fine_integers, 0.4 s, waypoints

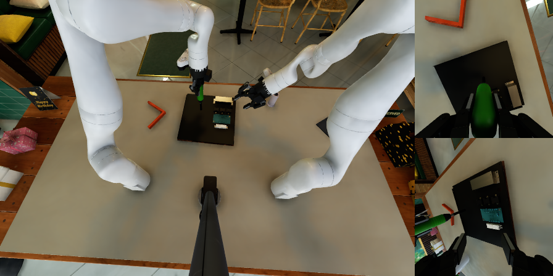R 421 -135 169, 5 62 -79, -26 -75 -61, 60. L 454 71 207, 2 2 -100, 93 -38 1, 31. Camera -98 3 805, 45 2 -89, 5 -100 0
42131,-13510,16916,-24507,3481,578,6029,45428,7143,20695,-26031,-17456,-441,3116

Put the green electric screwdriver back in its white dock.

42148,-9292,17791,-21388,8394,3061,6029,43272,8704,20791,-23232,-20897,-437,2170
